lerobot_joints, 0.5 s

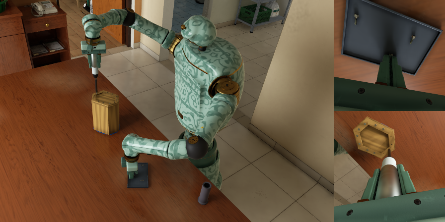R joints 128 32 -102 77 -110 122 -79, 555 -209 368, 0 0 -100, 99 -17 0, 31. L joints 84 40 -99 89 -127 84 -167, 515 226 15, 0 0 -100, 25 97 0, 2. Torso joints 280. Base. Camera 835 1080 1133, -38 -69 -62, -90 42 9
{"right_j1.pos": 127.7, "right_j2.pos": 32.3, "right_j3.pos": -102.4, "right_j4.pos": 76.6, "right_j5.pos": -109.8, "right_j6.pos": 121.6, "right_j7.pos": -78.7, "right_grip.pos": 28, "left_j1.pos": 83.9, "left_j2.pos": 40.2, "left_j3.pos": -99.1, "left_j4.pos": 89.3, "left_j5.pos": -126.8, "left_j6.pos": 84.1, "left_j7.pos": -167.0, "left_grip.pos": 2, "t1.pos": 280.5, "forward.pos": 0.0, "left.pos": 0.0, "turn_left.pos": 0.0}

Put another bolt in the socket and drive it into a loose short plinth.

{"right_j1.pos": 127.1, "right_j2.pos": 32.6, "right_j3.pos": -102.3, "right_j4.pos": 77.0, "right_j5.pos": -109.9, "right_j6.pos": 121.0, "right_j7.pos": -78.3, "right_grip.pos": 0, "left_j1.pos": 85.8, "left_j2.pos": 41.1, "left_j3.pos": -98.2, "left_j4.pos": 90.9, "left_j5.pos": -125.3, "left_j6.pos": 85.9, "left_j7.pos": -166.9, "left_grip.pos": 5, "t1.pos": 280.5, "forward.pos": 0.0, "left.pos": 0.0, "turn_left.pos": 0.0}
